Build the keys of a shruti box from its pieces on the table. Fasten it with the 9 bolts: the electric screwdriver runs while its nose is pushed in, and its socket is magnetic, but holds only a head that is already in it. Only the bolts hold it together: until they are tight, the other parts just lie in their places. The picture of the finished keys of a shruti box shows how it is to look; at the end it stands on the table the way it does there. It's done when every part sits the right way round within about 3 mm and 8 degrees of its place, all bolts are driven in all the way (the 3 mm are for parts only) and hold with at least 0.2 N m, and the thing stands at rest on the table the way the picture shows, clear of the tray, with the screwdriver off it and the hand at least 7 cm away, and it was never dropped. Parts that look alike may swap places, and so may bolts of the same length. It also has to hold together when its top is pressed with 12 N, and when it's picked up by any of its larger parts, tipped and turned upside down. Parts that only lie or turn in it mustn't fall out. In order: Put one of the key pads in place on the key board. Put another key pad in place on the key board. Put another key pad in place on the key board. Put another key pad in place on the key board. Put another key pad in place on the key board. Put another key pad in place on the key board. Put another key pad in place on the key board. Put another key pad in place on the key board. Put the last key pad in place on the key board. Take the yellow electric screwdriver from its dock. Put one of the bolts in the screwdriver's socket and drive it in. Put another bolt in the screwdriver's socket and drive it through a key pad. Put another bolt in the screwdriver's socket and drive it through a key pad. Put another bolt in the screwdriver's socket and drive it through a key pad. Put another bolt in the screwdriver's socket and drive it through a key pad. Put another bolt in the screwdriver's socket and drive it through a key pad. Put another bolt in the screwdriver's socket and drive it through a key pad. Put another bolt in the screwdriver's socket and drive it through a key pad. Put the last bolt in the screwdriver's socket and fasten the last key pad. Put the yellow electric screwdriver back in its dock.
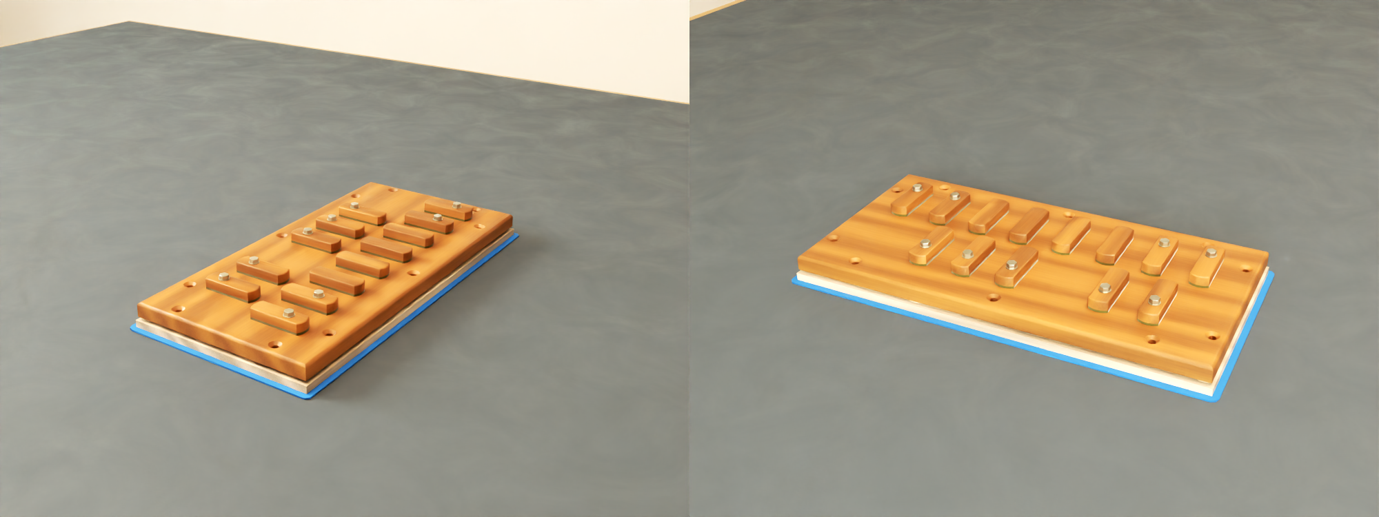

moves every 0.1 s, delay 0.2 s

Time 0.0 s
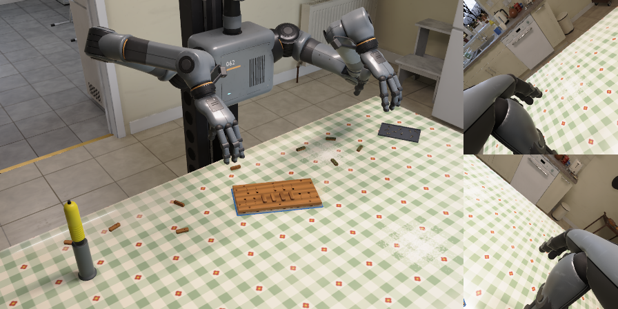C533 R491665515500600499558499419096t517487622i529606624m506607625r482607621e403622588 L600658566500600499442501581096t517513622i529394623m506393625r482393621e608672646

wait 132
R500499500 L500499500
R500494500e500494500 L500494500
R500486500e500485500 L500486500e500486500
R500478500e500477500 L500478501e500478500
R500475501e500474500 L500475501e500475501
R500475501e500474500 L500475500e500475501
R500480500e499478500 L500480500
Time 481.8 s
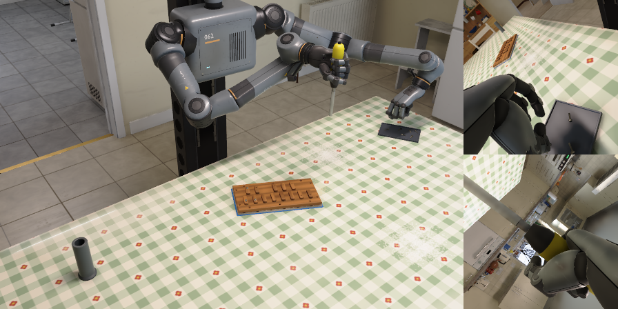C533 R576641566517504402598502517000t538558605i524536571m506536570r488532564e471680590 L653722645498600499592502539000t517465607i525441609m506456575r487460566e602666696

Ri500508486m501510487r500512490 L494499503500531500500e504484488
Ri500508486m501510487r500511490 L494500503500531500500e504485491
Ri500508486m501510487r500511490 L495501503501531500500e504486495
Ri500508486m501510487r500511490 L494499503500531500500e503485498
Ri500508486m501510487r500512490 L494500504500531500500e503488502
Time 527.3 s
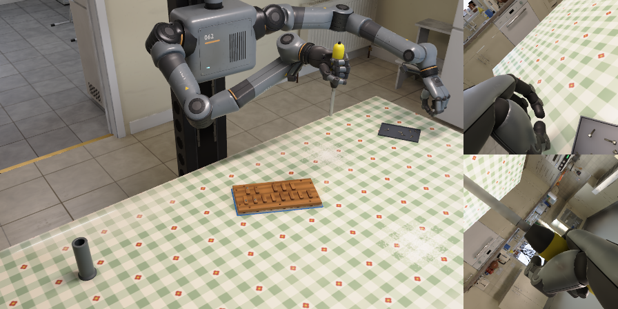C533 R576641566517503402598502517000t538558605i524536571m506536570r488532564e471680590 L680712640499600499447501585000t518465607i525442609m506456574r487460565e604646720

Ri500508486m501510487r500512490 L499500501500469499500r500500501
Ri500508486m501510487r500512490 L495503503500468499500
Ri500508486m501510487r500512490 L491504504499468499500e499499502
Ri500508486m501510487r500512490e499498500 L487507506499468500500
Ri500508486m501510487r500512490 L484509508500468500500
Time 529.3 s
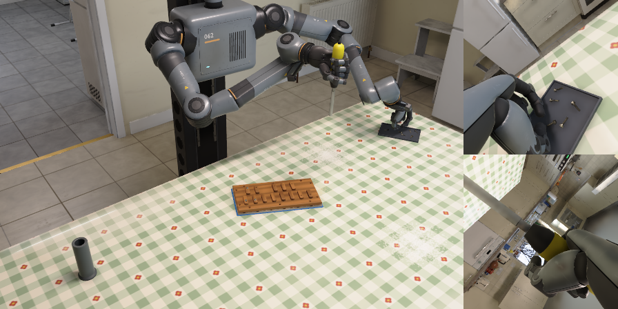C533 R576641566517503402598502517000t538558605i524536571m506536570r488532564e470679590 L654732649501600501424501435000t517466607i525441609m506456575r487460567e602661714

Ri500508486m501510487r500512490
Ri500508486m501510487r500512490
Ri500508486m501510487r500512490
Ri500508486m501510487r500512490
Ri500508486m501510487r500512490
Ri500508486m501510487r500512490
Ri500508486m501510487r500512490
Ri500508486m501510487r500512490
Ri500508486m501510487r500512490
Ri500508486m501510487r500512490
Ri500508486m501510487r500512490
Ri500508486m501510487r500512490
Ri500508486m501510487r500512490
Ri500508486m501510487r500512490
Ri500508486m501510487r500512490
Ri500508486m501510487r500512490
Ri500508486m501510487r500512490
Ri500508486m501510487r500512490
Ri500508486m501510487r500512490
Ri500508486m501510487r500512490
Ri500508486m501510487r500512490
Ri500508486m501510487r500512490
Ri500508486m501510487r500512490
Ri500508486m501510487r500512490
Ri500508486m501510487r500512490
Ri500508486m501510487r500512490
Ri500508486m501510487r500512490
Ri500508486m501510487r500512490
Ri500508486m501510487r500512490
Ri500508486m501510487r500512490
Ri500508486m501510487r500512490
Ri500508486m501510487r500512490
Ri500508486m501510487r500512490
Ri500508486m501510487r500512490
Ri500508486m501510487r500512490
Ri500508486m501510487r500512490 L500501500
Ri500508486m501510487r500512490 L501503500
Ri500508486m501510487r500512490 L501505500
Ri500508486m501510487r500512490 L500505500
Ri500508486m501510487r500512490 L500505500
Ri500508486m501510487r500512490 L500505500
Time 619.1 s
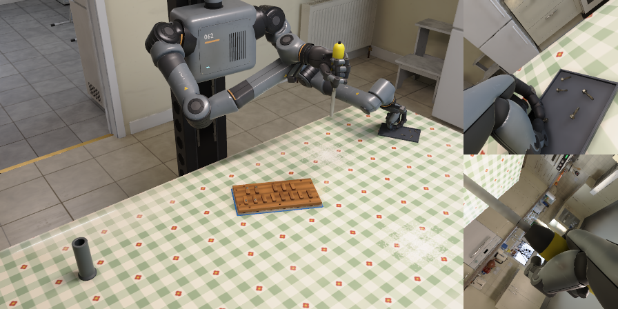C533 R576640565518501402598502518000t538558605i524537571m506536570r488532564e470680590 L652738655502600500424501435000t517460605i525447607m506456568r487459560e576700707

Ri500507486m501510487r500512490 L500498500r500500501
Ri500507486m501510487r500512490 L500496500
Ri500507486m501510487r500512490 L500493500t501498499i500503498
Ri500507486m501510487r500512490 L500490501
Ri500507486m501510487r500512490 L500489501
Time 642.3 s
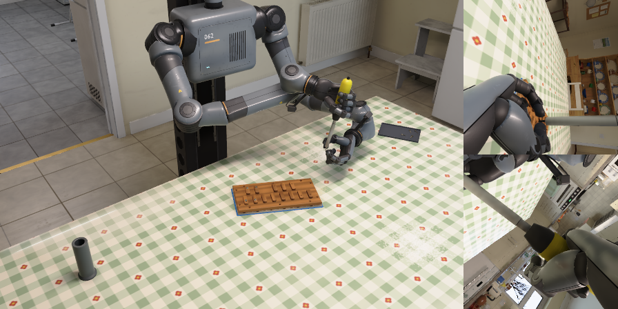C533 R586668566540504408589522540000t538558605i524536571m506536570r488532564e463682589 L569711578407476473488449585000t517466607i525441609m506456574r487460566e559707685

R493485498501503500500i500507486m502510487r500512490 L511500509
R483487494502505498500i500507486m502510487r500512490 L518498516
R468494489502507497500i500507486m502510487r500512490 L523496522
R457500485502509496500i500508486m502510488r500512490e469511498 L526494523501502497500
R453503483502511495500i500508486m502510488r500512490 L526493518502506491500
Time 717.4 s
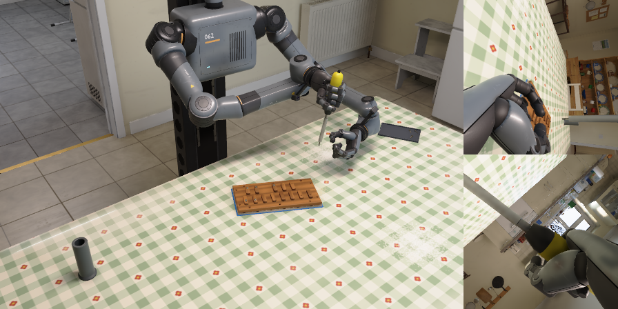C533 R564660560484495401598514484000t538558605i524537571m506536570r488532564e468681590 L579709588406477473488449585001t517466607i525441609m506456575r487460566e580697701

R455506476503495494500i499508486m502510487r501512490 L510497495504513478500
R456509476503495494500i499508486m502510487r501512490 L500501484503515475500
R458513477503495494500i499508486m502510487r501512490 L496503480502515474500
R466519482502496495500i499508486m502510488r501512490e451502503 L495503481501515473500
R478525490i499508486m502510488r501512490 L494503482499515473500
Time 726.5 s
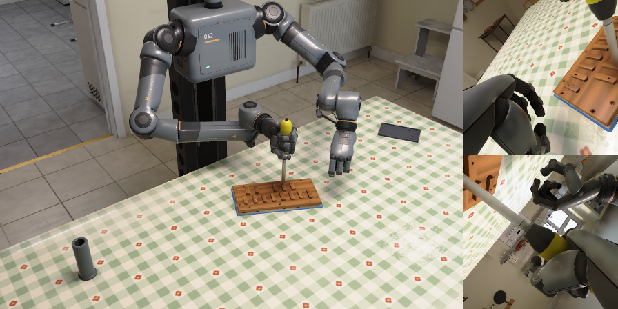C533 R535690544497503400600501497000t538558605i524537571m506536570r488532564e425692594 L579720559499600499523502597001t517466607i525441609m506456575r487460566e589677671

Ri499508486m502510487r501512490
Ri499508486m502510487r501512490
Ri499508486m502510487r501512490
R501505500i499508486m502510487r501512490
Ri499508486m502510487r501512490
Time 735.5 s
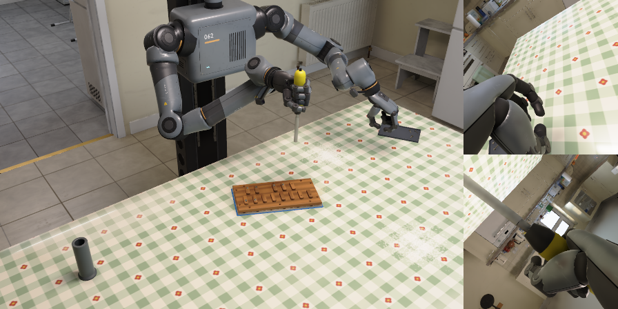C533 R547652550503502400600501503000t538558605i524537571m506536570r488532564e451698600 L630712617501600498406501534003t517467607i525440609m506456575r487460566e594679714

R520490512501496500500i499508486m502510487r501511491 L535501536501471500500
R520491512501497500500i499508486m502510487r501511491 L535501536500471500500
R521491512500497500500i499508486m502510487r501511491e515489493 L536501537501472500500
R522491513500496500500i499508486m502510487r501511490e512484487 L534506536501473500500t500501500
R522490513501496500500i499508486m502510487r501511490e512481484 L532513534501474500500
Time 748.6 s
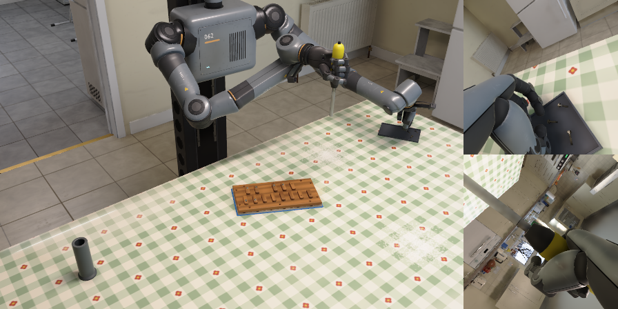C533 R576640566518501402598501518000t538558605i524537571m506536570r488532564e470681591 L660732647501600501460501408004t517468607i525439609m506456575r487460566e591685691

Ri499508486m502510487r501511490 L501491499500521500500
Ri499508486m502510488r501511490 L501496500500527500500
Ri499508486m502510488r501511491 L501499500499530500500
Ri499508486m502510487r501511491 L501500500499532500500t500499500i500501499
Ri499508486m502510487r501511491 L501500500500532500500
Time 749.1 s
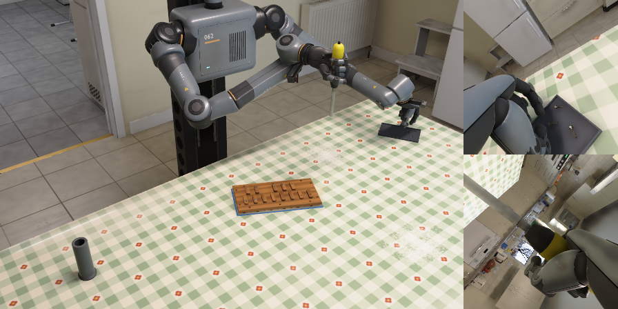C533 R576640566518501402598501518000t538558605i524537571m506536570r488532564e470681591 L661729647501600501428501431004t517468607i525439609m506456575r487460566e592685704

Ri499508486m502510487r501511490 L501500500500531500500i500501500e501490533
Ri499508486m502510487r501511490 L501500499499531500500
Ri499508486m502510487r501511490 L501500500499531500500
Ri499508486m502510487r501511490 L501500500500531501500
Ri499508486m502510487r501511490 L502499500500531500500
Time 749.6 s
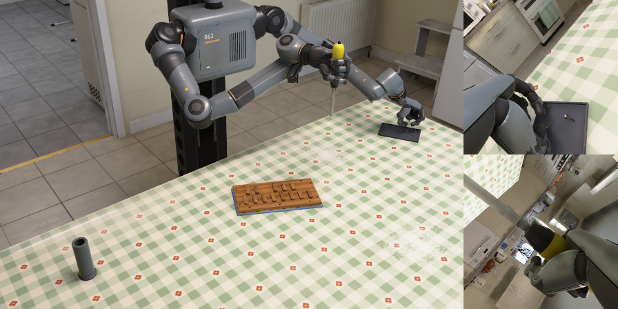C533 R576640566518501402598501518000t538558605i524537571m506536570r488532564e470681591 L662729648502600500401502483003t517467607i525440609m506456575r487460566e592680721

Ri499508486m502510487r501511490 L502499500499531500500
Ri499508486m502510487r501511491 L501500500499531500500t500499500i500501500e501482520
Ri499508486m502510487r501511491 L501500500499531501500
Ri499508486m502510487r501511491 L502500500499531501500
Ri499507486m502510487r501511490 L503499500499531500500
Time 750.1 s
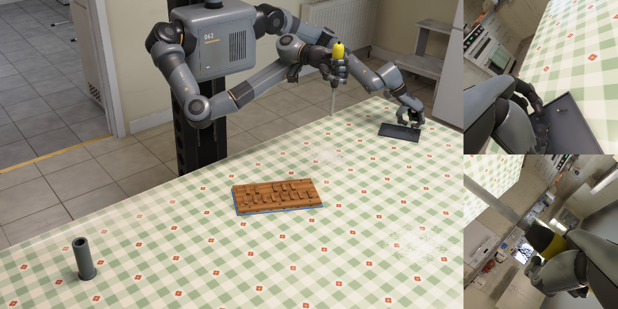C533 R576640566518501402598501518000t538558605i524537571m506536570r488532564e470681591 L664729648501600500409501541002t517467607i525441609m506456575r487460566e592671732

Ri499507486m502510487r501511490 L502499500499531500500
Ri499507486m502510487r501511490 L502499501499531500500
Ri499508486m502510487r501511490 L502500501500531501500
Ri499508486m502510487r501511490 L503500500500531501500
Ri499507486m502510487r501511491 L503499499500531500500
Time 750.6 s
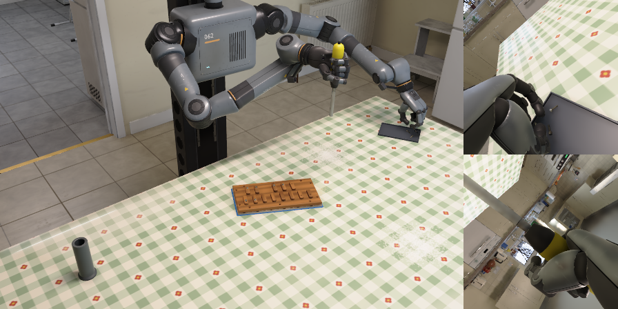C533 R576640566518501402598501518000t538558605i524537571m506536570r488532564e470681591 L666730648500600499447501585001t517466607i525441609m506456575r487460566e595662733

Ri499507486m502510487r501511491 L502499499500532500500
Ri499507486m502510487r501511491 L502499499500532501500
Ri499507486m502510487r501511490 L501500499500532501500
Ri499507486m502510487r501511490 L501500499500531500500t500499500i500501500
Ri499507486m502510487r501511490 L500504499500525500500i500502499
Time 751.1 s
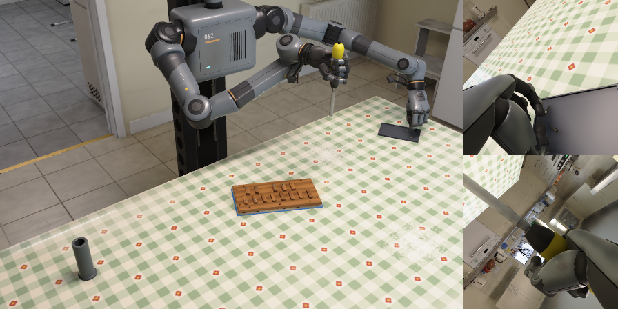C533 R576640566518501402598501518000t538558605i524537571m506536570r488532564e470681591 L668730646499600499502501600001t517466607i525441609m506456575r487460566e599665720

Ri499507486m502510487r501511490 L500509499500518500500t501496499i500505498m500500498r500499498
Ri499507486m502510488r501511490 L499508500500510500500t500499500i500500499m500500501r500500501
Ri499507486m502510488r501511491 Li500499501m500500501r500500501
Ri499507486m502510487r501511491 Lm500500501
Ri499507486m502510487r501511491 Li500499501
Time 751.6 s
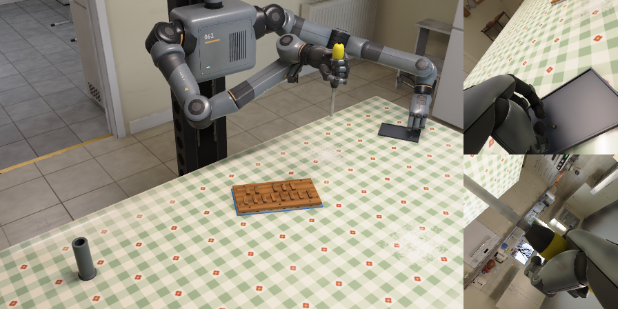C533 R576640566518501402598501518000t538558605i524537571m506536570r488532564e470681591 L668733645499600498531502595000t517464607i525443608m506456575r487460567e601667708

Ri499507486m502510487r501511490 Lt500501500
Ri499507486m502510487r501511490
Ri499507486m502510487r501511490
Ri499507486m502510487r501511490
Ri499507486m502510487r501511490
Ri499507486m502510487r501511490
Ri499507486m502510487r501511491 L500500500
Ri499507486m502510488r501511491
Ri499507486m502510488r501511491
Ri499507486m502510487r501511490
Ri499507486m502510487r501511490
Ri499507486m502510487r501511490
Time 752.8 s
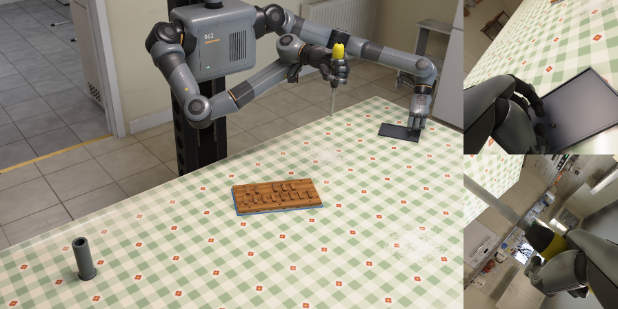C533 R576640566518501402598501518000t538558605i524537571m506536570r488532564e470681591 L668732645499600498530502595000t517466607i525442609m506456575r487460567e601667708

Ri499507486m502510487r501511490
Ri499507486m502510487r501511490
Ri499507486m502510487r501511491
Ri499507486m502510487r501511491
Ri499507486m502510487r501511491
Ri499507486m502510487r501511490
Ri499507486m502510487r501511490
Ri499507486m502510487r501511490
Ri499507486m502510487r501511490
Ri499507486m502510487r501511490
Ri499507486m502510487r501511491
Ri499507486m502510487r501511491
Ri499507486m502510487r501511491
Ri499507486m502510487r501511490 L500501500
Ri499507486m502510487r501511490 L499503501
Ri499507485m502510487r501511490 L499505501
Ri499507485m502510488r501511490 L499505500
Ri499507486m502510488r501511491 L499505500
Ri499507486m502510488r501511491 L500505501
Ri499507486m502510487r501511491 L500505501
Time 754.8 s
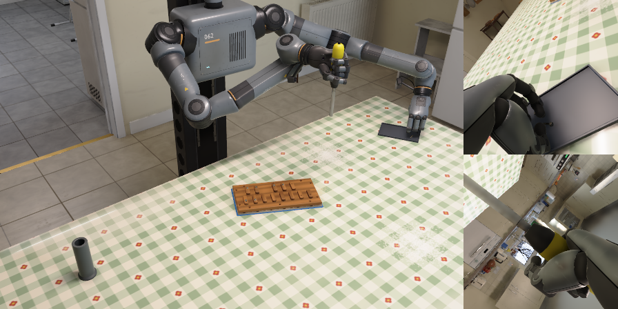C533 R576640566518501402598501518000t538558605i524536571m506536570r488532564e470681591 L668735645499600498530502595000t517466607i525442609m506456575r487460567e601668707

Ri499507486m502510487r501511490 L499505500
Ri499507486m502510487r501511490 L499505500
Ri499507486m502510487r501511490 L500506500
Ri499508486m502510488r501511491 L500499500
Ri499508486m502510488r501511491 Lt500500501
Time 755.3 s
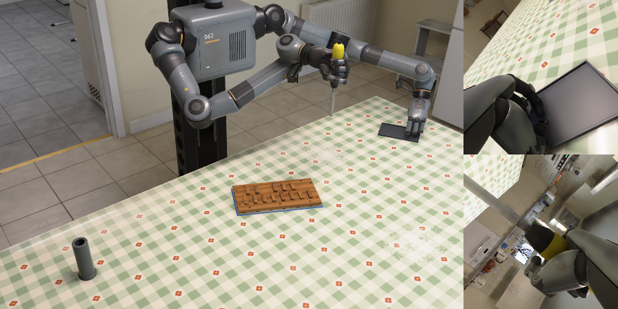C533 R576640566518501402598501518000t538558605i524536571m506536570r488532564e470681591 L668737646499600498530502595000t517465607i525442609m506456575r487460567e600669706

Ri499508486m502510488r501511491
Ri499507486m502510487r501511490
Ri499507486m502510487r501511490
Ri499507486m502510487r501511490
Ri499508486m502510488r501511491
Ri499508486m502510488r501511491
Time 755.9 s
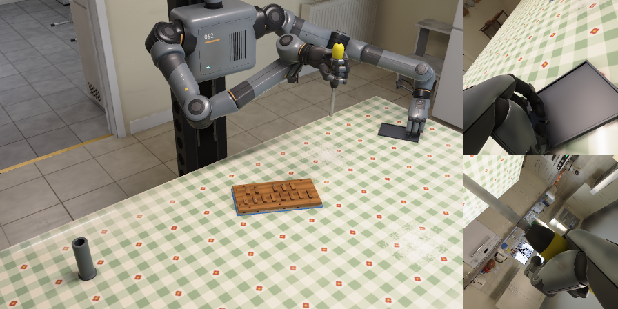C533 R576640566518501402598501518000t538558605i524537571m506536570r488532564e470681591 L668737645499600498530502595000t517465608i525442609m506456575r487460567e601669706

Ri499508486m502510488r501511491
Ri499508486m502510487r501511490
Ri499508486m502510487r501511490
Ri499508486m502510487r501511490
Ri499508486m502510487r501511491
Ri499508486m502510487r501511491 Lt500501500
Ri499508486m502510488r501511491
Ri499508486m502510487r501511490
Ri499508486m502510487r501511490
Ri499508486m502510487r501511490 L500500500
Ri499508486m502510488r501511491 L500502500
Ri499508486m502510488r501511491 L499503500t500499500
Ri499508486m502510488r501511491 L499503500
Ri499508486m502510487r501511490 Lt500500501
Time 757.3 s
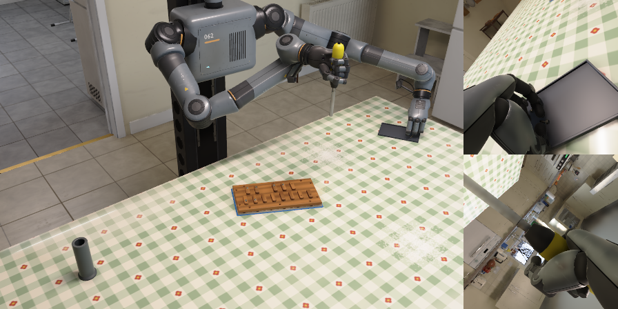C533 R576640566518501402598501518000t538558605i524537571m506536570r488532564e470681591 L668737645499600498530502595000t517466607i525442609m506456575r487460567e601669706

Ri499508486m502510487r501511490 Lt500498499i500503499m500500499r500500499
Ri499508486m502510487r501511490 Lt501495498i500505497m500500497r500500497
Ri499508486m502510487r501511491 Lt501493497i499507496
Ri499508486m502510487r501511491 Lt501494498m500500497r500500497
Ri499508486m502510488r501511491 Li500504499m500500497r500500497
Ri499508486m502510487r501511490 Lm500500497r500500497
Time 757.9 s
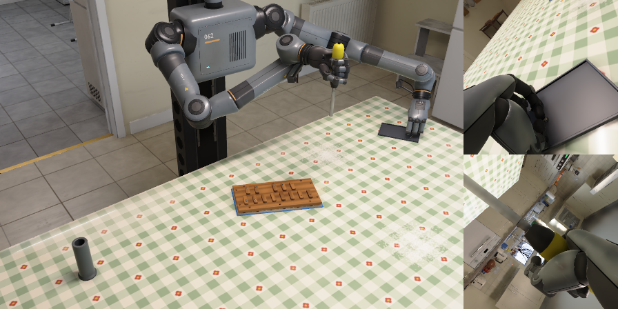C533 R576640566518501402598501518000t538558605i524537571m506536570r488532564e470681591 L668738645499600498530502595000t518461605i525447606m506456572r487460564e600669705

Ri499508486m502510487r501511490 Lt501496499m500500497r500500497
Ri499508486m502510487r501511490 Lt500499501i500502500m500500497r500500497
Ri499508486m502510488r501511491 Lt500500501i500501500m500500497r500499498
Ri499508486m502510488r501511491 Lm500500499
Ri499508486m502510488r501511491 L500500501t500499500r500499501
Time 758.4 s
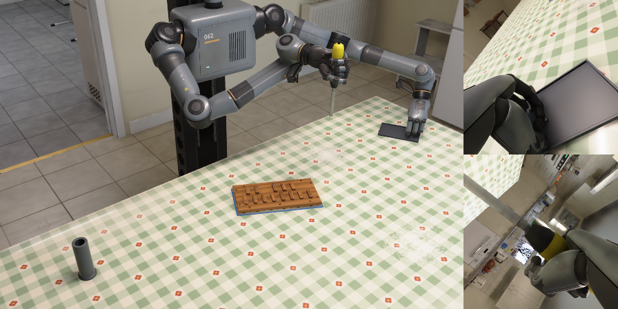C533 R576640566518501402598501518000t538558605i524536571m506536570r488532564e470681591 L668738645499600498530502595000t518460606i524448607m506456567r487460560e600669705

Ri499508486m502510487r501511490 L500498500m500500501
Ri499508486m502510487r501511490 L500495500i500502499m500500501
Ri499508486m502510487r501511490 L500492501m500500501r500500501
Ri499508486m502510487r501511491 L500490501
Ri499508486m502510487r501511491 L500489500m500500501
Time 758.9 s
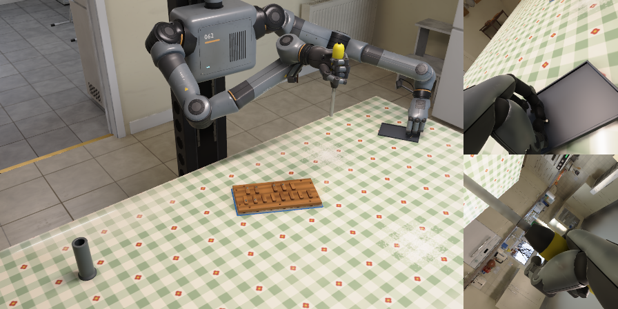C533 R576640566518501402598501518000t538558605i524536571m506536570r488532564e470681591 L668736645499600498530502595000t517460606i524448607m506456568r487459561e601668707

Ri499508486m502510488r501511491 L500488500
Ri499508486m502510487r501511490 L500489500
Ri499508486m502510487r501511490 L500493500
Ri499508486m502510487r501511490
Ri499508486m502510488r501511491
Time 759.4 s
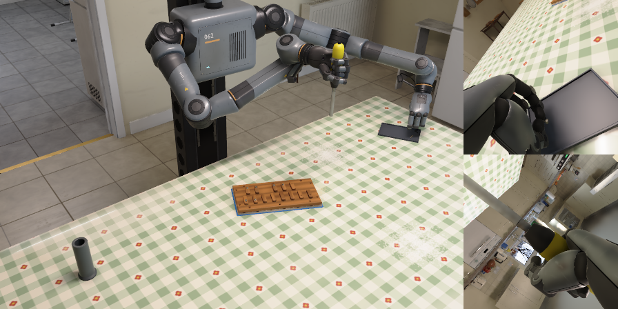C533 R576640566518501402598501518000t538558605i524536571m506536570r488532564e470681591 L668731645499600498530502595000t517460606i524448607m506456569r487459561e601667709

Ri499508486m502510488r501511491
Ri499508486m502510488r501511491
Ri499508486m502510487r501511490
Ri499508486m502510487r501511490
Ri499508486m502510487r501511490
Ri499508486m502510487r501511490 Li500502499
Ri499508486m502510487r501511491
Ri499508486m502510488r501511491
Ri499508486m502510488r501511491
Ri499508486m502510487r501511490 Lt501499501
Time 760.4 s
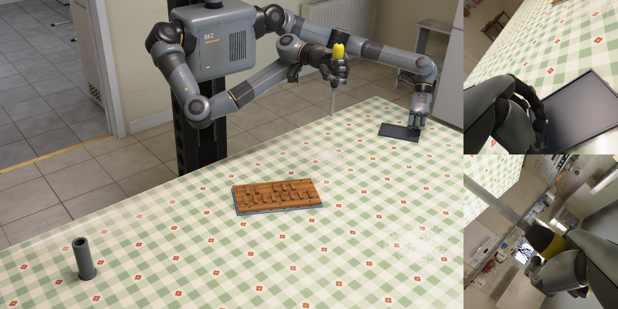C533 R576640566518501402598501518000t538558605i524537571m506536570r488532564e470681591 L668731645499600498530502595000t517460606i524448607m506456569r487459561e601667708

Ri499508486m502510487r501511490
Ri499508486m502510487r501511490
Ri499508486m502510488r501511491 Li500503498
Ri499508486m502510488r501511491 Lt501498500
Ri499508486m502510488r501511491
Ri499508486m502510487r501511490
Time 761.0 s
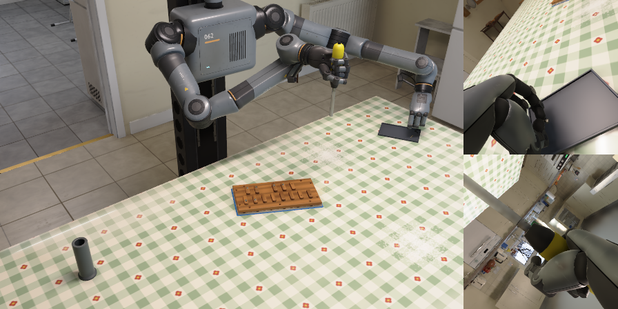C533 R576640566518501402598501518000t538558605i524536571m506536570r488532564e470681591 L668731645499600498530502595000t518460607i524448608m506456569r487459561e601667708

Ri499508486m502510487r501511490
Ri499508486m502510487r501511490 Li500504498
Ri499508486m502510487r501511491
Ri499508486m502510487r501511491
Ri499508486m502510487r501511491
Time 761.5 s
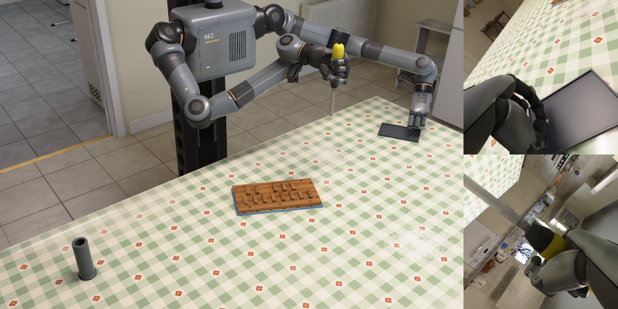C533 R576640566518501402598501518000t538558605i524536571m506536570r488532564e470681591 L668731645499600498530502595000t518459607i524448608m506456569r487459561e601667708

Ri499508486m502510487r501511490
Ri499508486m502510487r501511490
Ri499508486m502510487r501511490
Ri499508487m502510488r501511491
Ri499508487m502510488r501511491
Ri499508486m502510488r501511491
Ri499508486m502510487r501511490
Ri499508486m502510487r501511490
Ri499508486m502510487r501511490
Ri499508486m502510487r501511490 L498498500
Ri499508486m502510487r501511490 L494490497
Ri499508486m502510487r501511490 L488479494
